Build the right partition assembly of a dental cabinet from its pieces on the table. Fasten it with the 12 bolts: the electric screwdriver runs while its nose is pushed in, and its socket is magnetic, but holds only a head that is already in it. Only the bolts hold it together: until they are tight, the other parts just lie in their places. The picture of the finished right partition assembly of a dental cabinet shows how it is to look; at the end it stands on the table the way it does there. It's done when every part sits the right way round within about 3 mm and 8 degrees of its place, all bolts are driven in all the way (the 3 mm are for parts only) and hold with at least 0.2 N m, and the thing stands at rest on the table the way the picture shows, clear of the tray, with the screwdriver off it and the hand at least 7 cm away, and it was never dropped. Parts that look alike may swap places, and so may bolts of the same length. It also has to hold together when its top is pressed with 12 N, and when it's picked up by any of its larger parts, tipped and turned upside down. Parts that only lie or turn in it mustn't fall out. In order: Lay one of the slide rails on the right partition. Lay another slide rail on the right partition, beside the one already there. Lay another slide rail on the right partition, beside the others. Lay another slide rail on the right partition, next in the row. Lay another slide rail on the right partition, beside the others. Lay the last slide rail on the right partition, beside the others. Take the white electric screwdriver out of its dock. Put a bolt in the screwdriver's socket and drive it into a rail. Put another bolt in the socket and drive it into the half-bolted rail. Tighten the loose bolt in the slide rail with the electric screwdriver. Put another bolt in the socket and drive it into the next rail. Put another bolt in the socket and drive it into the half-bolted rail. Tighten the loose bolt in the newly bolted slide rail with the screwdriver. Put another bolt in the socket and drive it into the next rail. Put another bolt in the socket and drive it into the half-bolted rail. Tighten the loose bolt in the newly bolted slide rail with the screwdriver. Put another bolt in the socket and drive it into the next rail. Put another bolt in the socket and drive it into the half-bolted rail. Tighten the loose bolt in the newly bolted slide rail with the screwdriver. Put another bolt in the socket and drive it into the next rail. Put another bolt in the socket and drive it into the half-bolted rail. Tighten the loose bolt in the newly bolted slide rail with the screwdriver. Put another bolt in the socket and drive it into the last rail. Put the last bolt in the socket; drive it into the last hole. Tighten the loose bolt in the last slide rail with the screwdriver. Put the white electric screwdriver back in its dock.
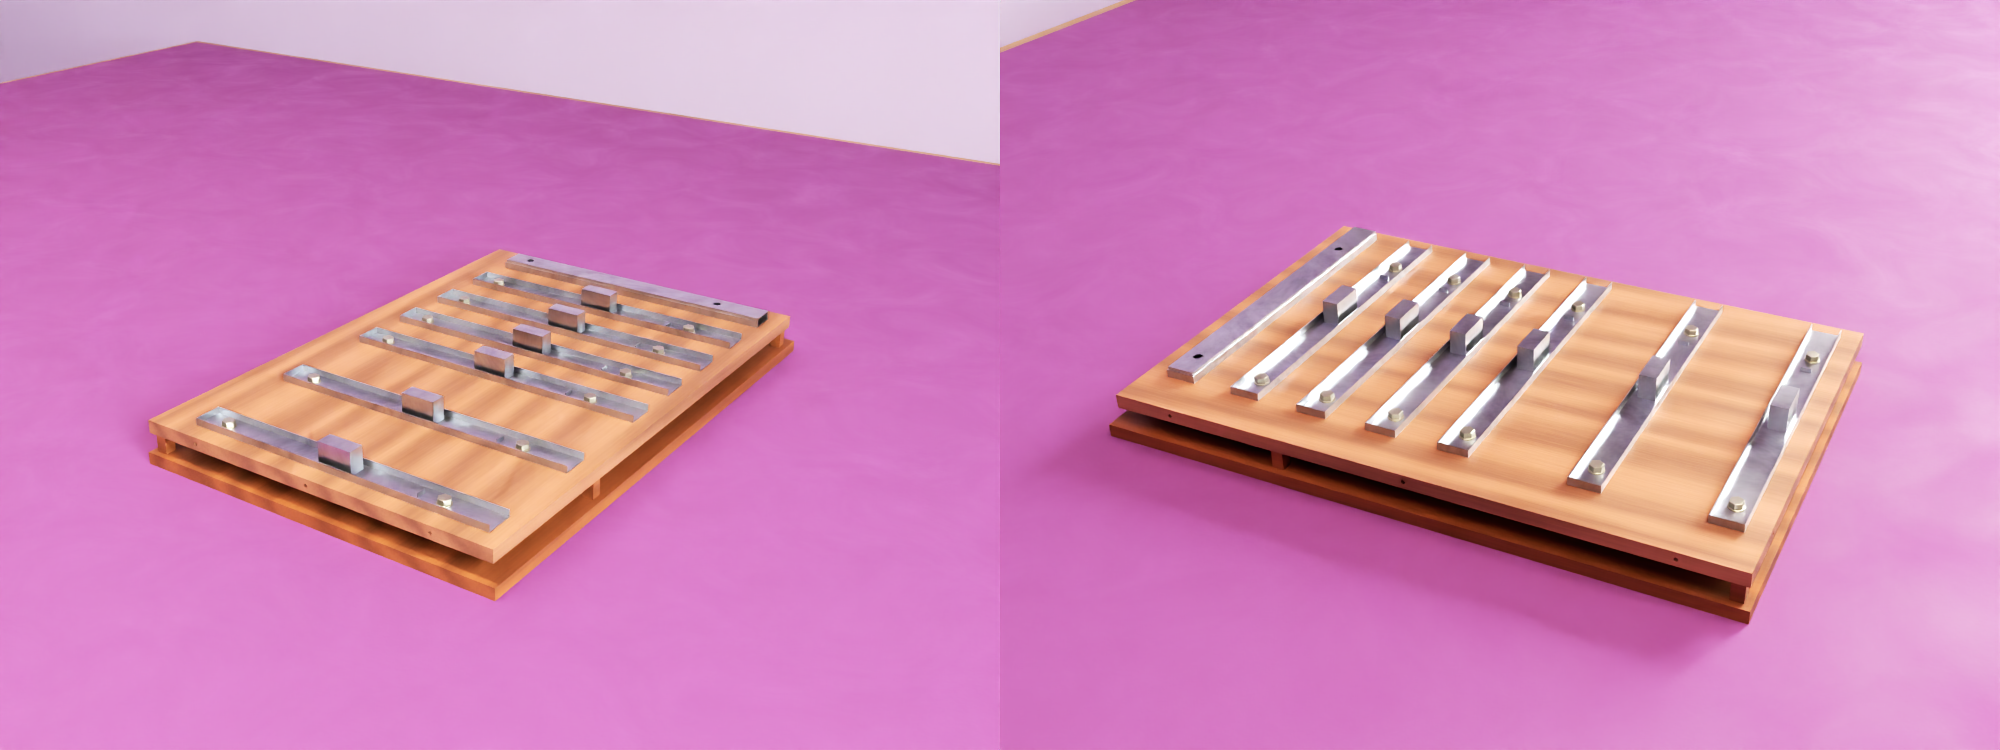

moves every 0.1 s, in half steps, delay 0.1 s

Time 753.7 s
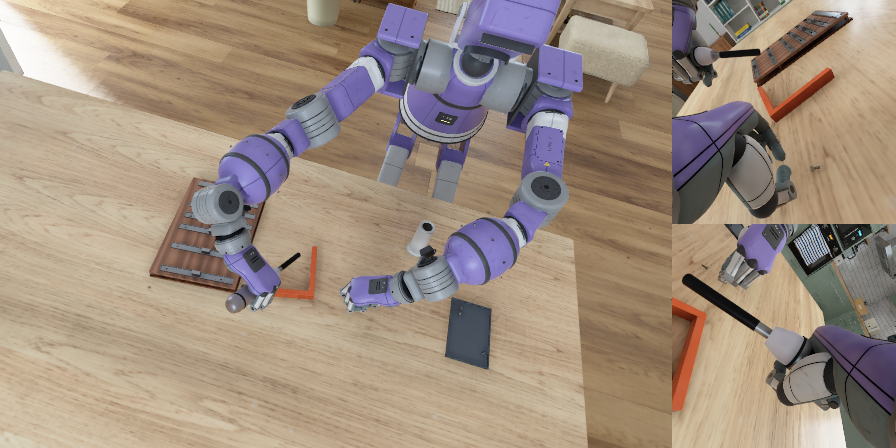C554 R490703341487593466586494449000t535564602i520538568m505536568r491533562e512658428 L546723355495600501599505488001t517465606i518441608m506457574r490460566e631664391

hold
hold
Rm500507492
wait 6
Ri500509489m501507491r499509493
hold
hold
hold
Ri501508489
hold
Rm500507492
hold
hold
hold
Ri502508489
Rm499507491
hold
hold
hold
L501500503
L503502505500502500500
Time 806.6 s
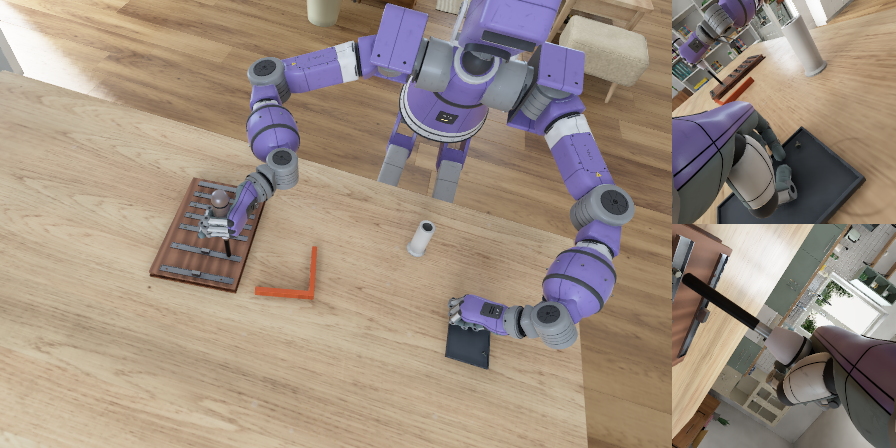C554 R455686376402505482519505402000t535564602i520538568m505537567r491533562e485677482 L606728351488599507586514450001t518464606i518441608m506456574r490459566e669668391

L500504500t500501501
L500506500
R500498500m501507492 L500500500
hold
Lt500502502
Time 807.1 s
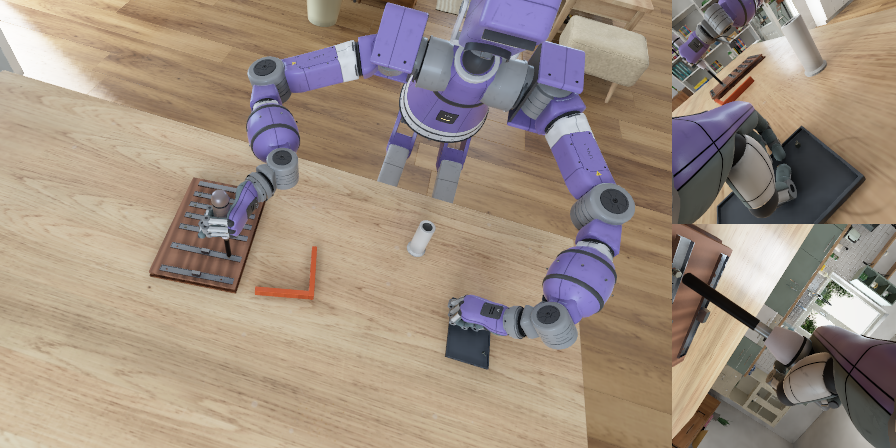C554 R455686376402505482519505402000t535564602i520538568m506537568r491533562e485677482 L606728351488599507586514450001t518464606i518441608m506456574r490459566e669668391

Rm500507492
Lt499502502
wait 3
Ri500508489 L502504501
Lt500497500i501505500
Li500505500
L500504500t500497500i500505500
Li500505499
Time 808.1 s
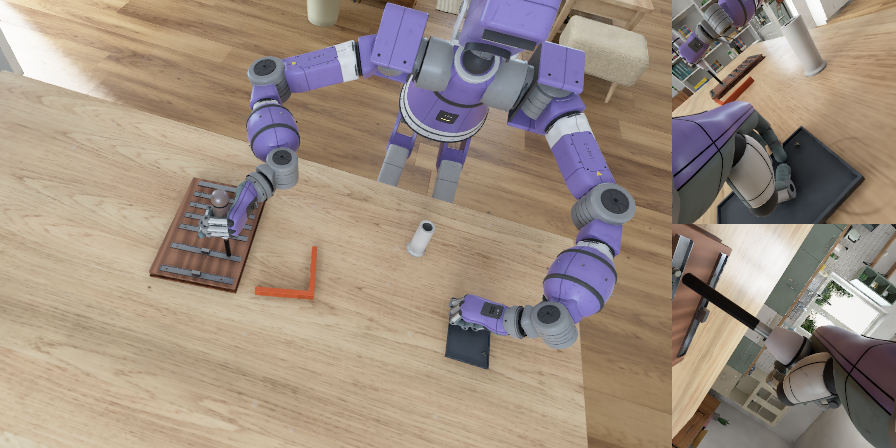C554 R455686376402505482519505402000t535564602i520538568m506537568r491533562e485677482 L606728351488599507586514450000t517462606i519445608m506456574r490459566e669668391

Ri501508489m499507492 Li501504500
Lt500498501
L500500500t500501500i500501499
Rm500507491 L500494500t500498499i500503498m500500499r500500498
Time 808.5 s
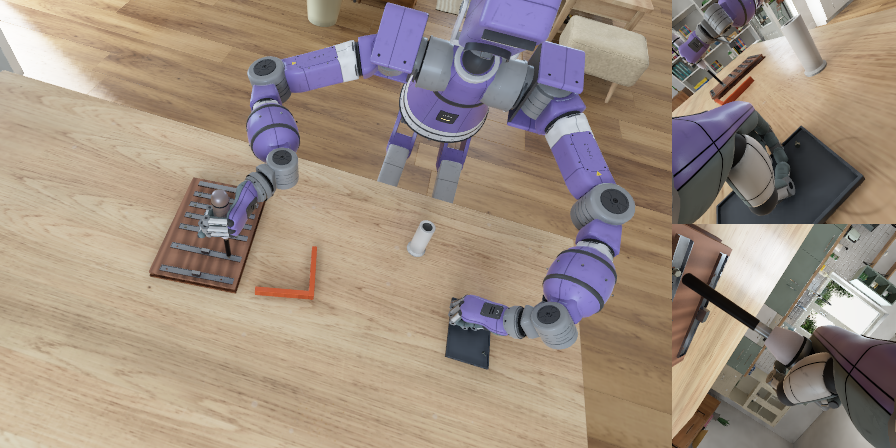C554 R455686376402505482519505402000t535564602i520538568m505537568r491533562e485677482 L606728351488599507586514450000t517461606i519448609m506456574r490459566e669668391

L500490500t501497498i501504497m500500497r500500497
L500484500t501497498
L500488500t501496498i501505498m500500497r500500497
Lm500500497r500500497
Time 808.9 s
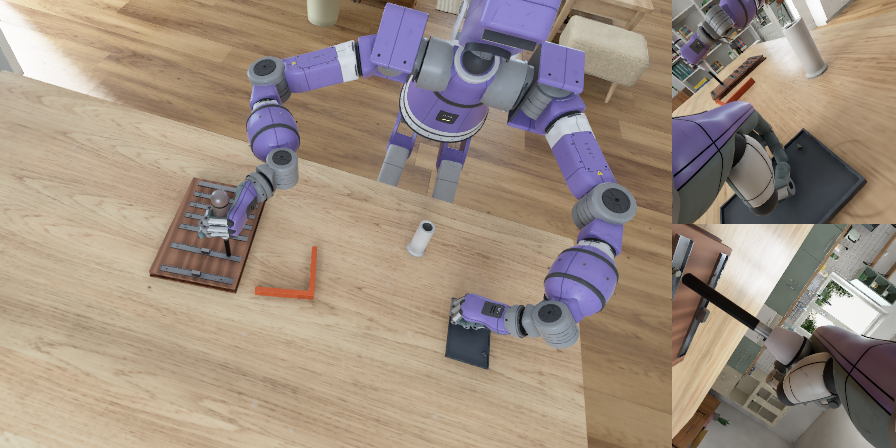C554 R455686376402505482519505402000t535564602i520538568m505537567r491533562e485677482 L606726351488599507586514450000t518461606i520448608m506456571r490459563e670667391

Lm500500497
Lm500500497r500499497
L500498500t500495497m500500497
Lm500500497r500499497
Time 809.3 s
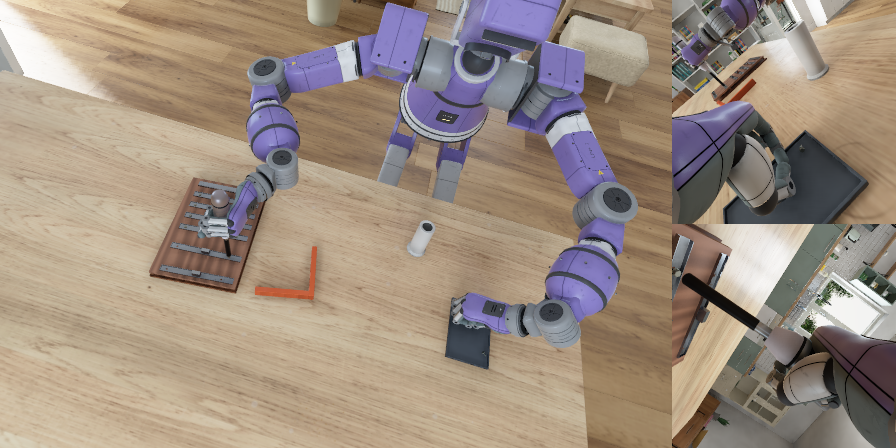C554 R455686376402505482519505402000t535564602i520538568m505537567r491533562e485677482 L606726351488599507586514450000t518461606i519449608m506456568r490459560e670667391

Ri502508489 Lm500500497r500499497
Lm500500497
Lm500499498r500499498
Lm500499498
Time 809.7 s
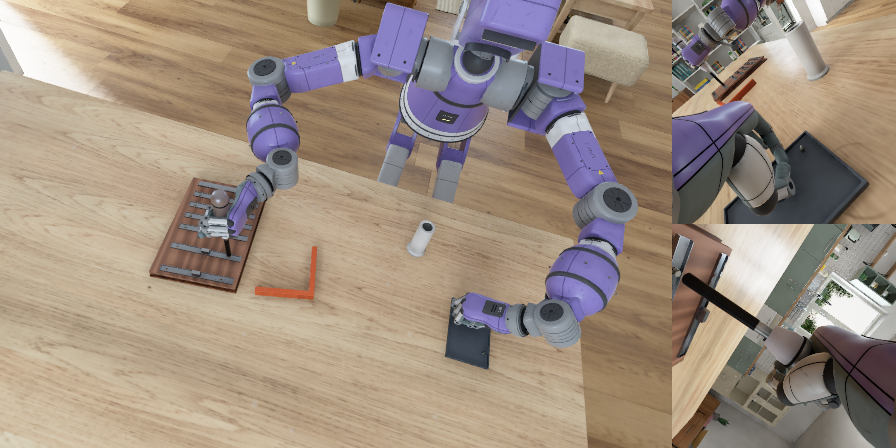C554 R455686376402505482519505402000t535564602i520538568m505537567r491533562e485677482 L606726351488599507586514450000t518461606i519448608m506455563r490457556e670667391

Ri501508489
Rm501507492
hold
Lt501495497
Rm500507492
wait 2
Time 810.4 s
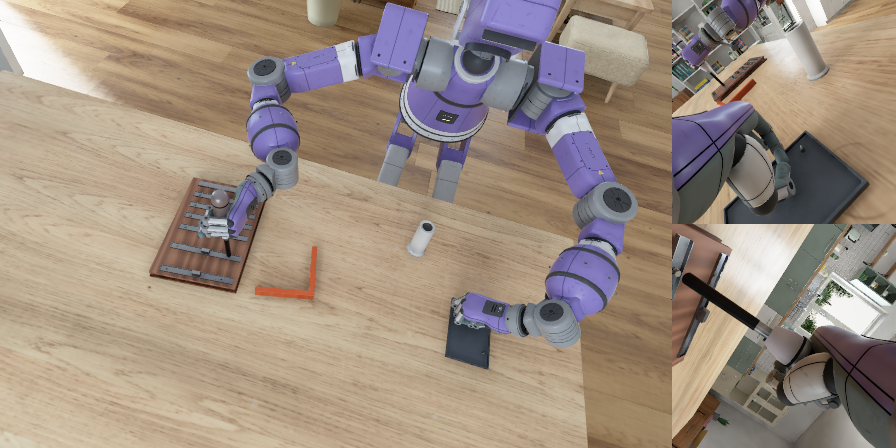C554 R455686376402505482519505402000t535564602i520538568m506537567r491533562e485677482 L606726351488599507586514450000t518461606i519448608m506455563r490457556e669667391

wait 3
Ri500508489
hold
hold
Rm499507492
hold
Ri501508489
hold
hold
R503498499m500507492
R507496498499498496500 L500496500
R514492490501494490500 L495488503
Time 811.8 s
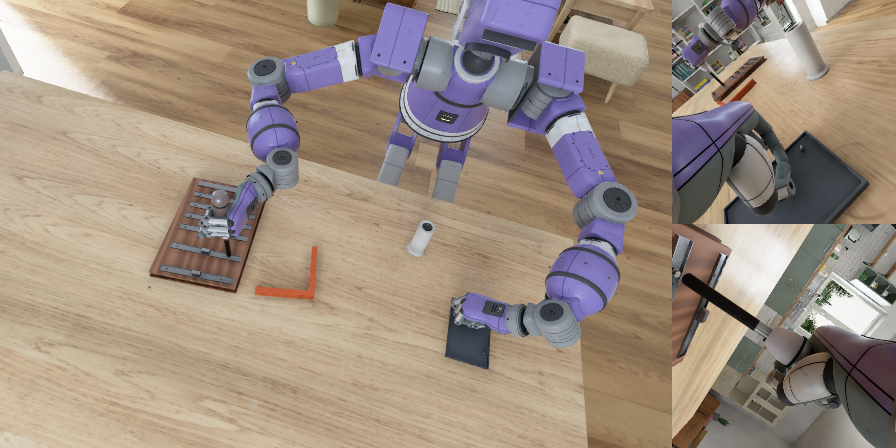C554 R456686376402507481520505402000t535564602i520538568m505537567r491533562e485677482 L606725351488599507586514450000t518461606i519449608m506455563r490457556e670667391

R526488479504488482500 L487474506497500501500
R540490467505480472500 L475462511492502504500
R554494457507474465500 L458454520486502504500
R565500450510472463500m501507492 L440458529484502505500e509472499
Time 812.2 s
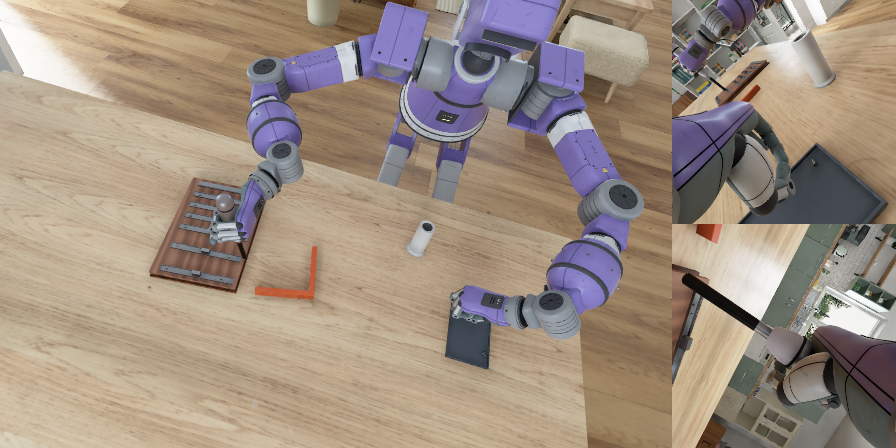C554 R464685369408524469533504406000t535564602i520538568m505537567r491533562e485675479 L600718353486599502585512449000t518461606i519449608m506455563r490457556e672663391

R569510449510472463500 L425470534480504508500
R570524447513472462500 L416482538478504510500
R569530449514474465500i502508489 L411494540477504511500
R572528448515474467500 L406504543475504511500e475496494
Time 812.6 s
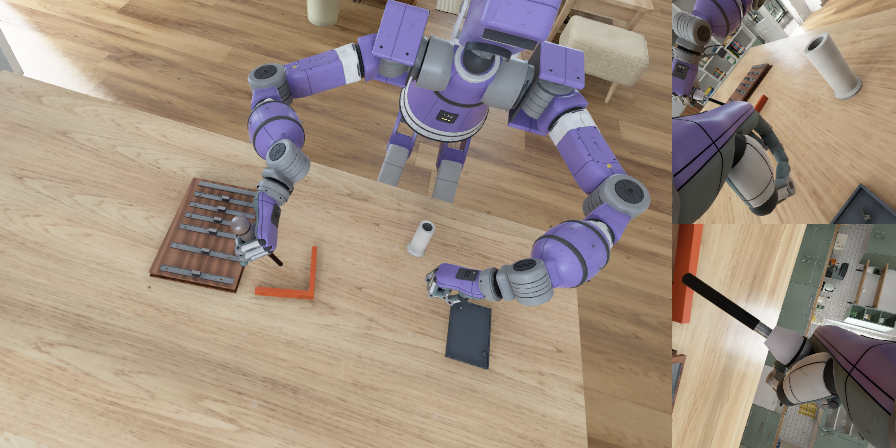C554 R482691356427552455553501415000t535564602i520538568m506537567r491533562e487675470 L580714361479597485583509444000t518461606i519449608m506455563r490457556e670661391

R571528452514476469500 L413516541478504510500
R573530450516476470500i501508489 L419524534480504510500
R576532449518476472500m500507492 L434536522484502510500e462514494
R573530452517478474500 L451538507487502506500
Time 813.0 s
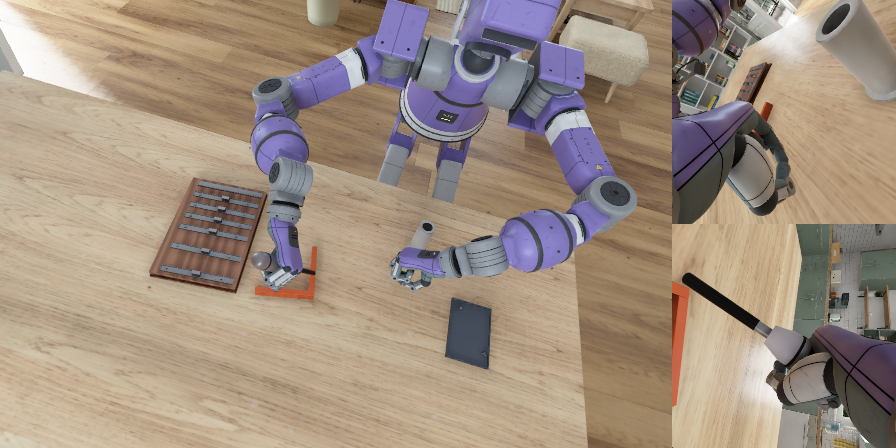C554 R496698346446569451566499425000t535564602i520538568m506537567r491533562e492675458 L565719366474593473581506442000t518461606i519449608m506455563r490457556e663662389

R578528454518478477500 L466530495
R580528457518478477500m499507492 L478520491
R576532462518480478500e543496440 L489512490
R575536464520480479500 L496506494
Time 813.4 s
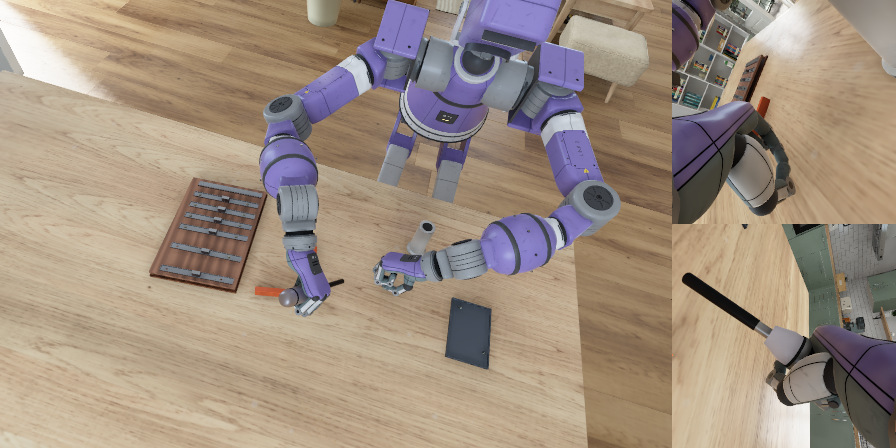C554 R515707335468584456578496437000t535564602i520538568m505537567r491533562e501676444 L559724365473592471581505441000t518461606i519449608m506455563r490457556e657665389

R575536464519480481500 L499500497497500501500
R573540469518482483500 L500500500
R568536478515486486500 Li500504497
R561534488512488489500i500508489
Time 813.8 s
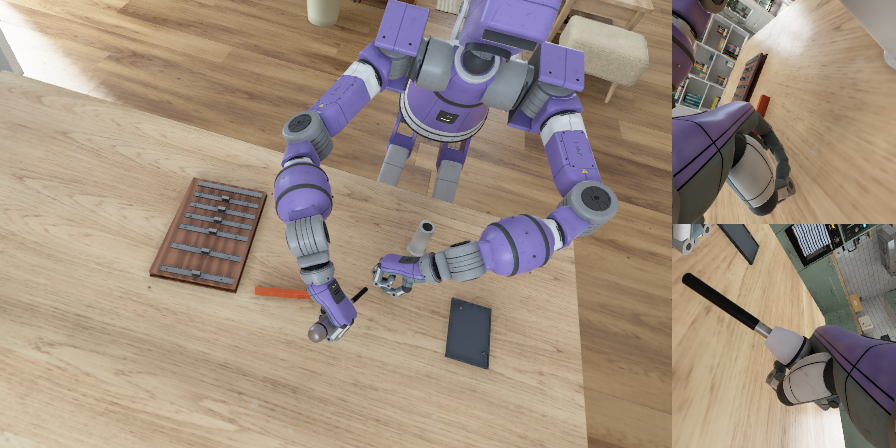C554 R530715330482591463584494446000t535564602i520538568m505537567r491533562e513676432 L559724364472591470581505441000t518461606i519449608m506455563r490457556e657665389

R544530500509492492500
R527522507506496496500
R514512509
R506504506
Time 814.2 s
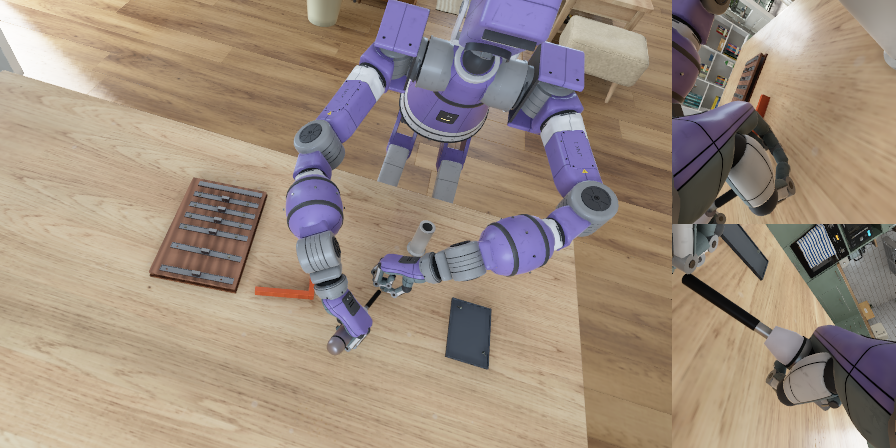C554 R537720331487593466586493449000t535564602i520538568m505537567r491533562e517678430 L559724365472591470581505441000t518461606i519448608m506455563r490457556e657665389

Rm501507493
hold
R500498500
Ri501508489
hold
Rm500507492
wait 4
Li501504498
hold
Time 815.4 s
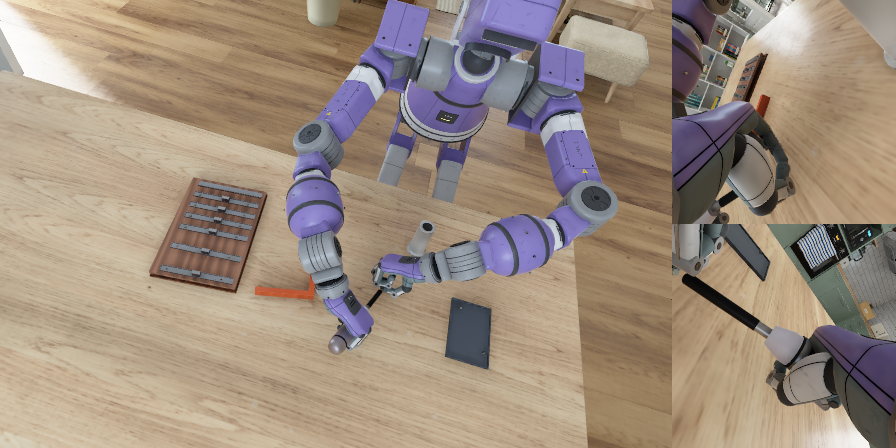C554 R537720331487593466586493449000t535564602i520538568m506537567r491533562e517679430 L559724364472591470581505441000t518461606i519448608m506455563r490457556e657665389

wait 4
Rm499507492
Rr500508492
hold
hold
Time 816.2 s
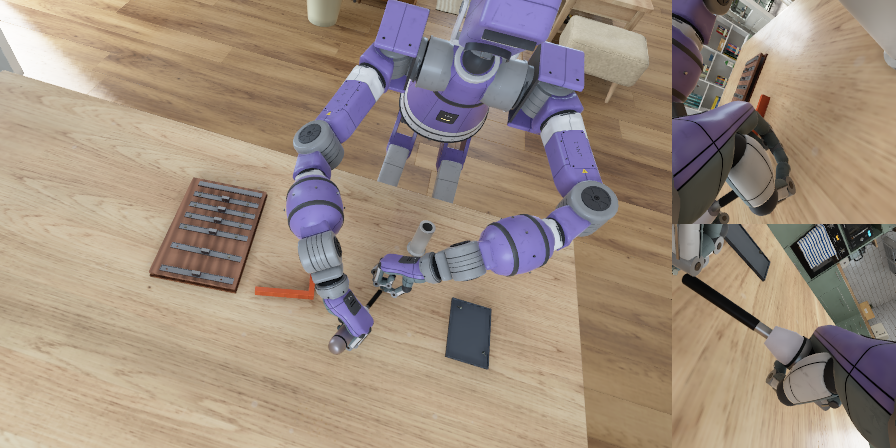C554 R537720331487593466586493449000t535564602i520538568m505537567r491533562e517679430 L559724364472591470581505441000t518461606i519448608m506455563r490457556e657665389

hold
Rm500507492 L498498499501506517500t501492496i501507496m500500501r500500501
Rr499509493 L496494499501514542500t502489494i502509494
R502498501501500503500 L500496494501516561500
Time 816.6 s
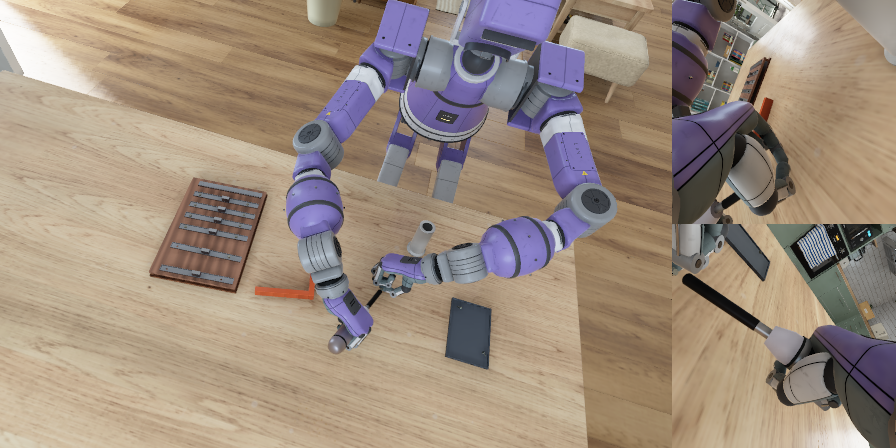C554 R537720331487593466586493449000t535564602i520538568m505537567r491533562e517679430 L558723365458586472576517437000t518461606i519448608m506455563r490457556e660672391

L501496492503514566500t501488493i502510493
R500496500500500500500 L501500490505510554500m500500499r500500499
L498498493504506533500
L497498495504502514500
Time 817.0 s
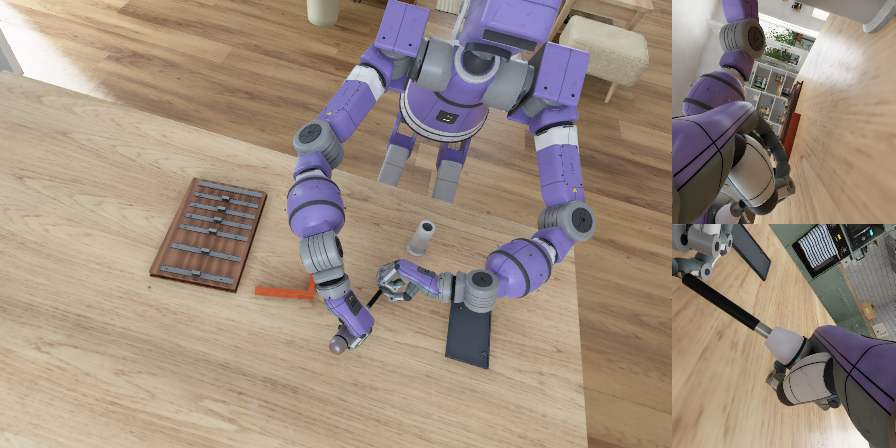C554 R537720331486593466586494449000t535564602i520538568m505537567r491533562e517678430 L557721363427565479559544433000t518460606i520448608m506455563r490457556e662690398

Rm501507492 L499498497t502489493
L499498497503502499500
L499500497504504495500
L499500497508506490500e484478486
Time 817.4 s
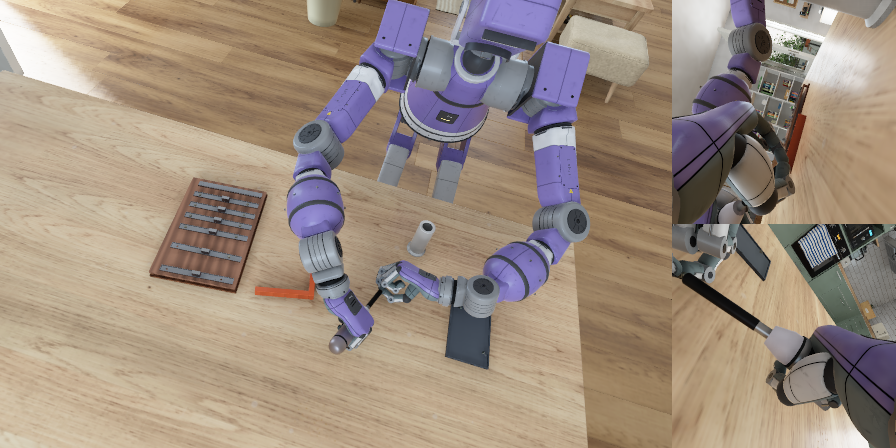C554 R537720331486593466586494449000t535564602i520538568m506537567r491533562e517678430 L556721363427566482558546433000t518460606i520448608m506455562r490457556e660690398

L498500499514510484500
L499498497520512479500
L499498497523514476500
L499498497520514477500
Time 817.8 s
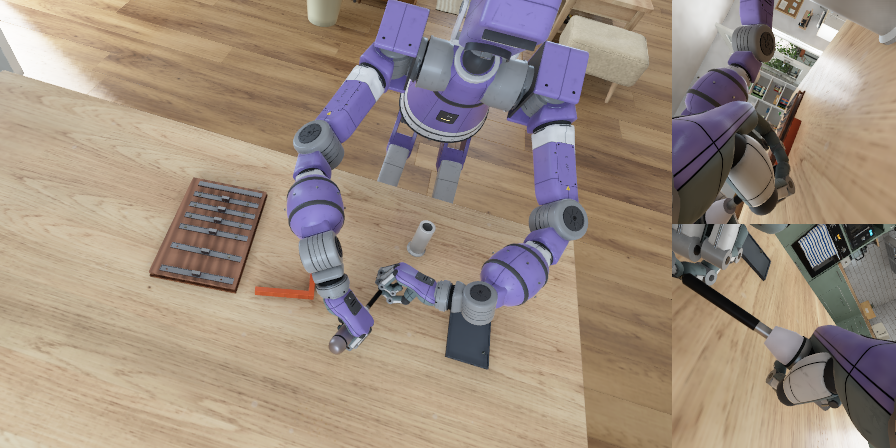C554 R537720331486593466586494449000t535564602i520538568m506537567r491533562e517678430 L557721363436577497559546434000t518460606i520448608m506455562r490457556e652684394

L499498497517512480500
Rm500507493 L499496497513508481500
L500498500508504477500
L497498501494494466500
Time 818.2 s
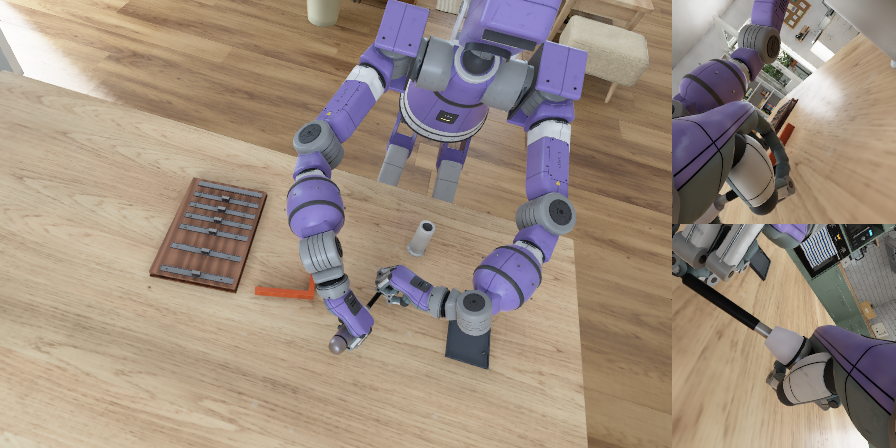C554 R537720331486593466586494449000t535564602i520538568m506537568r491533562e517678430 L557721363449585509562544435000t518460606i520448608m506455562r490457556e642678393

Rm499507492 L495498503476480452500e530442480
L494500504460470443500i501510494
L494502506455466439500
L492502506452464434500e449384494
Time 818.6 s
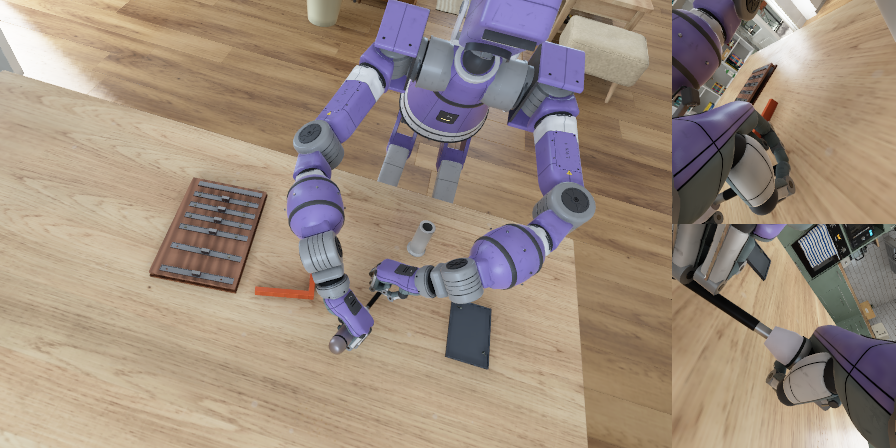C554 R537720331486593466586494449000t535564602i520538568m505537567r491533562e517679430 L557722362487597480582499443000t518460606i520449608m506455562r490457556e645663389

L492500506451462431500
L495500503456466441500
Rm500507492 L498498499476480469500
L500500500491492489500
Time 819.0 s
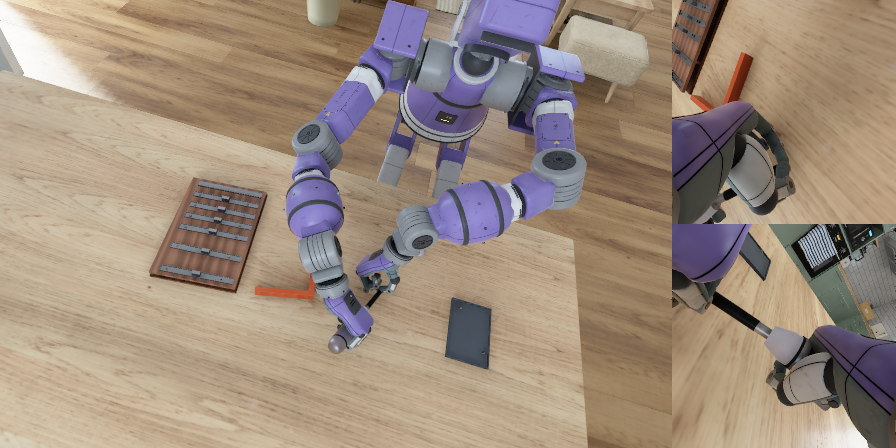C554 R537720331486593466586494449000t535564602i520538568m505537567r491533562e516679430 L558722362531584455583453469000t518460606i520449608m506455562r490457556e629646392

hold
hold
R499498502
Rm501507492 L500500500502502501500t502490493i501508495
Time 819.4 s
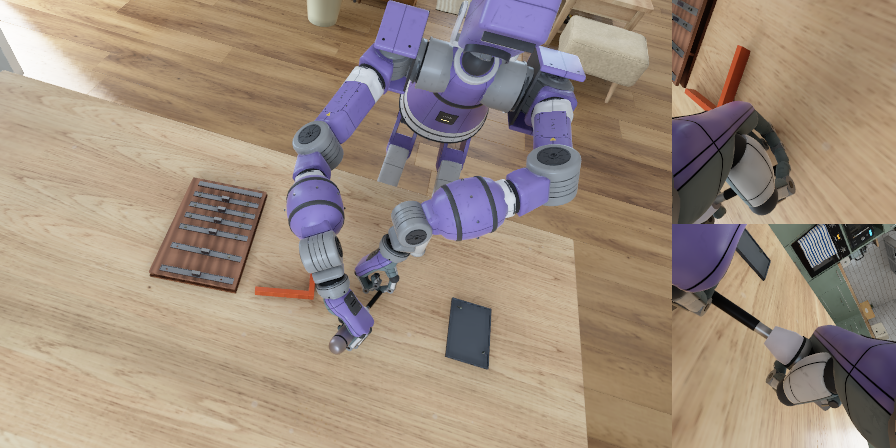C554 R537720331486593466586494449000t535564602i520538568m505537567r491533562e517679430 L558722362532583455582452470000t518460606i520449608m506455562r490457556e628645392

Rr499509493 L504500501504504506500t501492495i500506497
L503502503506504508500t501493496i500505498
L504504506t501494496i501504498
L503506509503502503500i501503498
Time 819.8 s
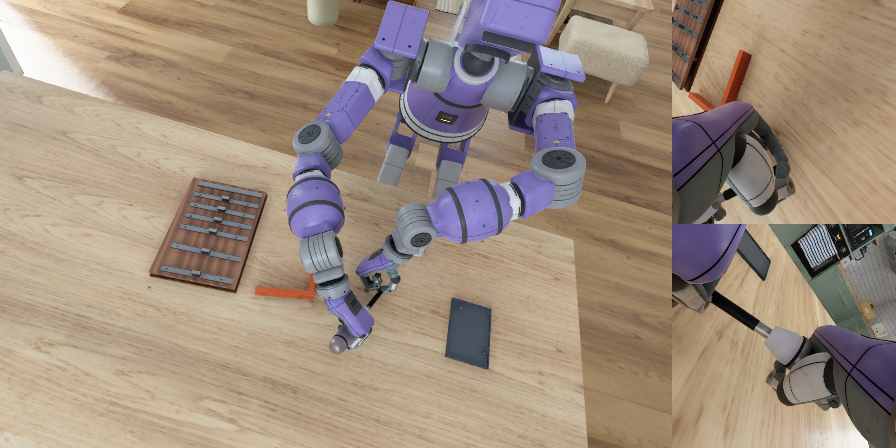C554 R537720331486593466586494449000t535564602i520538568m506537567r491533562e517679430 L558722362528586457583456467000t518460606i519449608m506455562r490457556e631646391

Rm500507492 L506504513504504506500t502495497
L509504511510508516500t500496498i501504497m500500501r500500501e537506491
L511506512518520535500t500497499i500504498
L513508511524530554500m500500502
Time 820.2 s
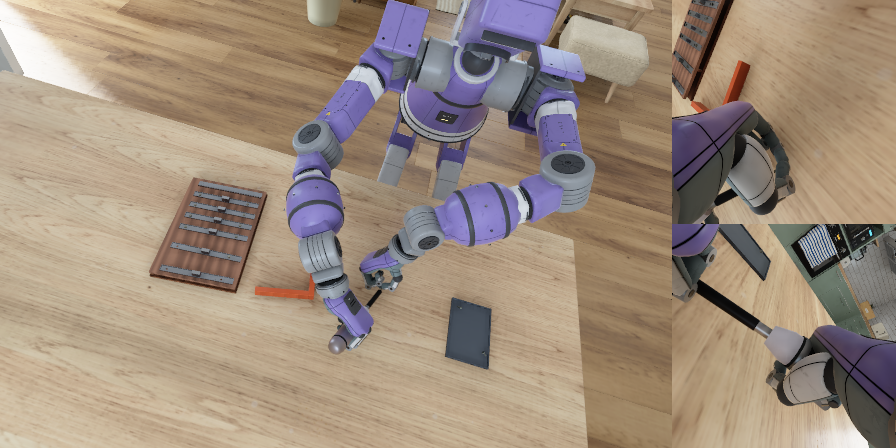C554 R537720331486593466586494449000t535564602i520538568m506537567r491533562e517678430 L559723365513591462585470458000t518460606i520449608m506455563r490457556e640649389

L516508508526536568500r500500501
L514504502522532566500m500500502r500501501
L509502499512518540500r500501501
Li501503498
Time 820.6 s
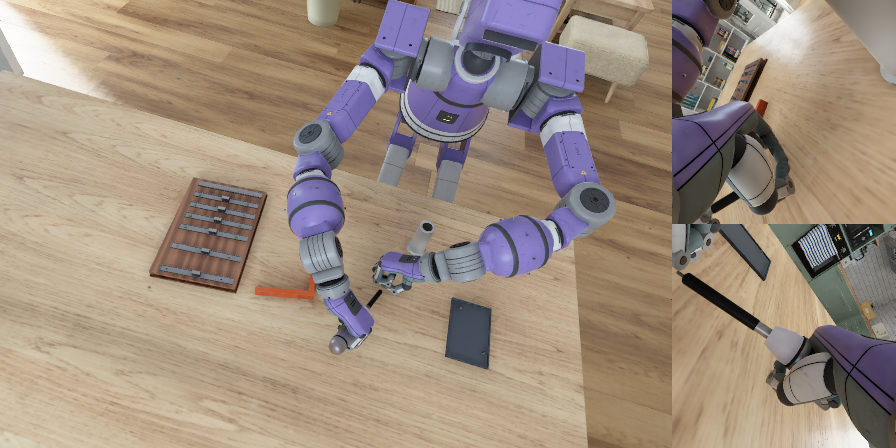C554 R537720331486593466586494449000t535564602i520538568m506537567r491533562e517678430 L560724367468592478578512439000t518460606i519449608m507455565r490458557e658669390

Lr500500501
Lm500500501
Rm499507492
hold
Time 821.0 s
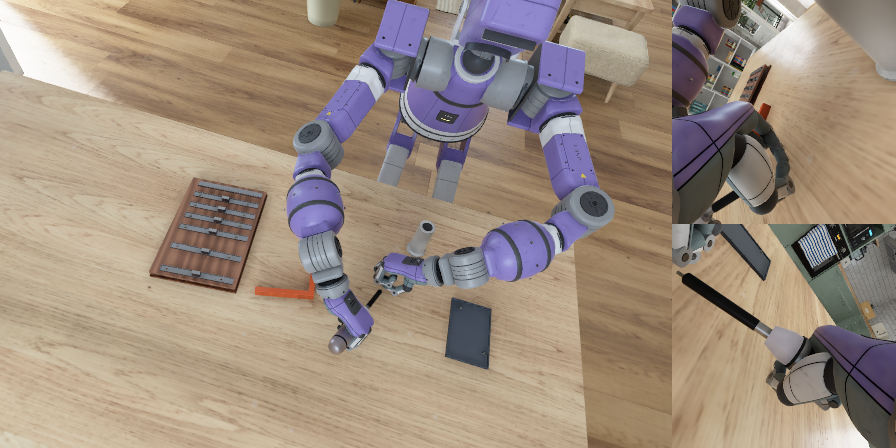C554 R537720331486593466586494449000t535564602i520538568m505537567r491533562e517678430 L560724367467592478578513438000t518460606i520449608m507455566r490458558e658670390

hold
Ri501508488
Rm500507492
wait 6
Rm501507492
hold
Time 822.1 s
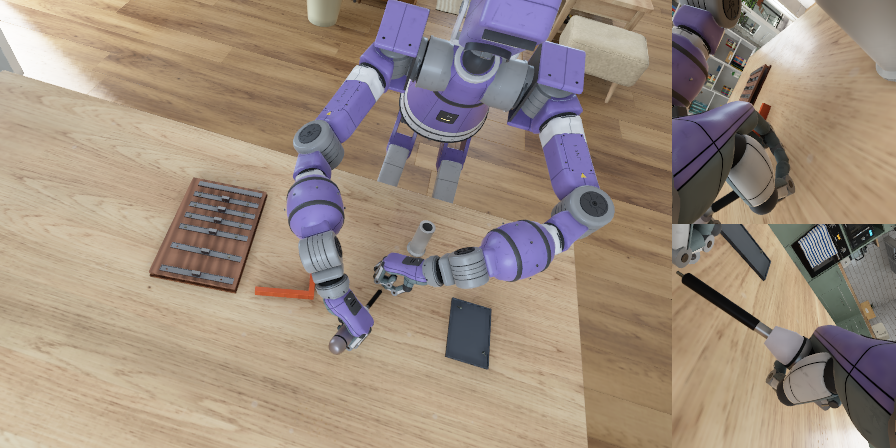C554 R537720331486593466586494449000t535564602i520538568m506537567r491533562e517678430 L560724367467592478578513438000t518460606i520449608m507455566r490458558e658670390

hold
hold
hold
Rm500507492
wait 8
Rm499507492
hold
hold
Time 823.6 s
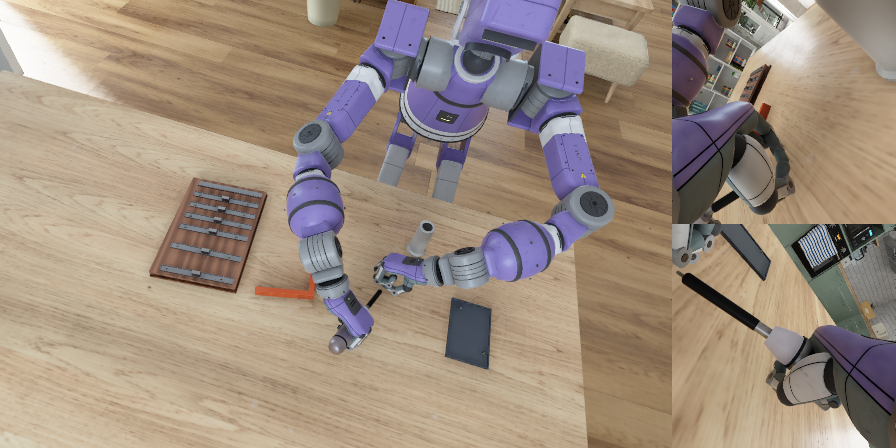C554 R537720331486593466586494449000t535564602i520538568m505537567r491533562e517678430 L560724367467592478578513438000t518460606i520449608m507455566r490458558e658670390

Rr500508493
Rm500507492
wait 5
Ri500508489
R500498500r499508492 L503496499504496495500
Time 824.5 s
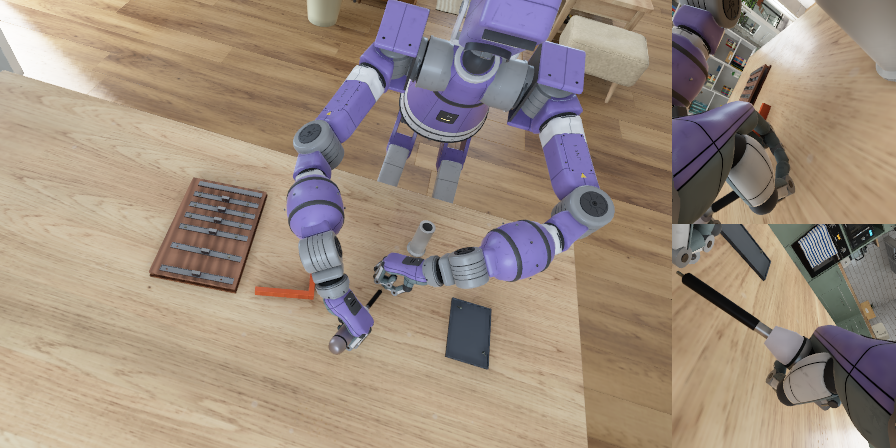C554 R537720331486593466586494449000t535564602i520538568m505537567r491533562e517678430 L560724367467592478578513438000t518460606i520449608m507455566r490458558e658670390

R497496497m501507492 L509488497506490489500e497470495
R490490492 L521474492504480487500t500499499i500501498m500501502r500501502
R477482494497504501500 L533462488505468485500t500502500i500496500m500501505r500501505
R459472503494508504500 L544464487508458484500t500505500i499493500m500500506r500501506
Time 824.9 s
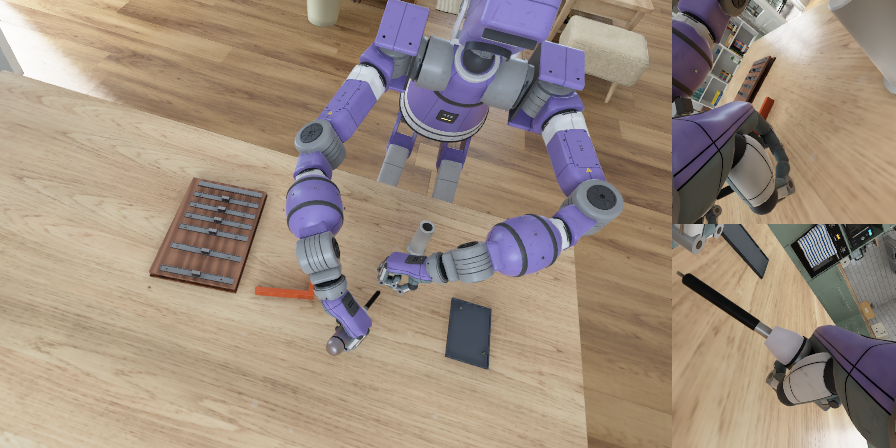C554 R534719330486593466585494448000t535564602i520538568m506537567r491533562e517677430 L565720365479595478587507451000t518460606i520448607m507456568r490459560e661661389

R441462512491512508500 L551466485508448484500m500500506r500501505
R432456520488514511500 L555478487508444484500r500501503e532426504
R428454527485516512500m500507492e437492551 L556488485507444485500i499498500
R422458533485518512500i501508489r499508493 L556494483508444490500r500500501
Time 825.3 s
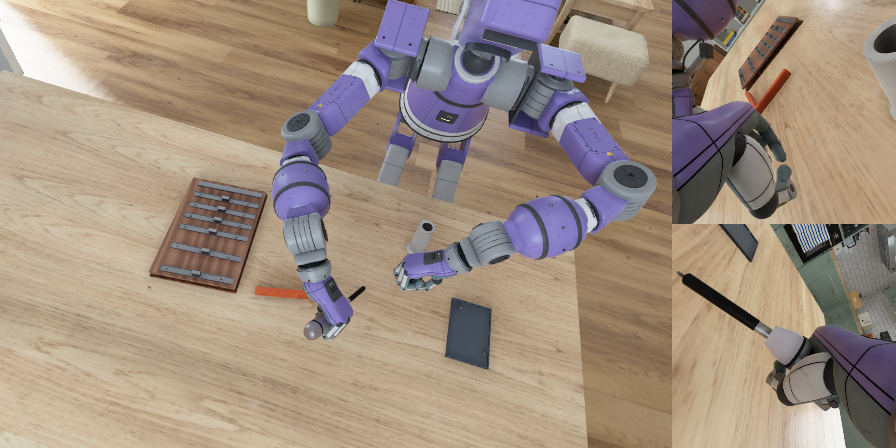C554 R520710333475588460580495440000t535564602i520538568m506537567r491533562e506676438 L577715362500598479599498489000t518464606i519442608m507456574r490460565e668646390

R419458536485520514500 L558496483508444494500
R422470538487520515500 L558500485507446498500
R419470536486520516500 L559500481506444502500e537476514
R418472538487520519500 L556500483506444508500
